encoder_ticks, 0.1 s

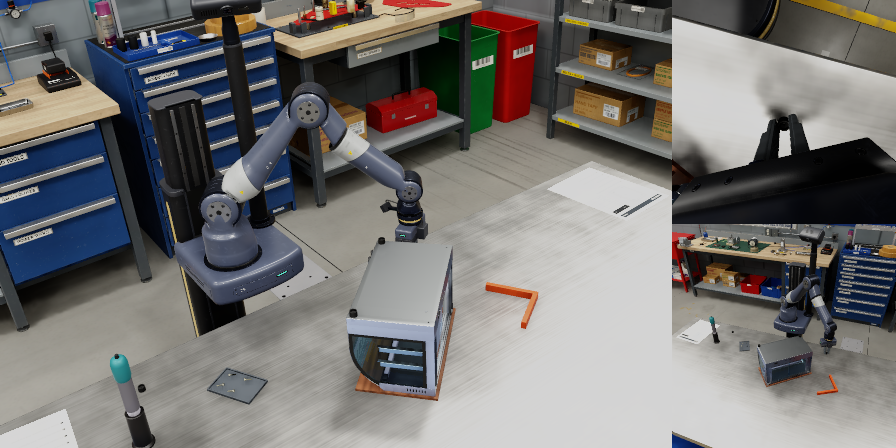R joints -54 50 80 0 50 24, 353 403 16, 0 0 -100, -50 87 0, 16. Torso joints 430. Base. Camera 1658 -604 1088, -75 44 -50, 55 83 -9
1436,2620,2960,2051,2613,2317,16,430,0,0,2048

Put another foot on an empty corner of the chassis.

1436,2613,2960,2051,2620,2317,13,430,0,0,2048
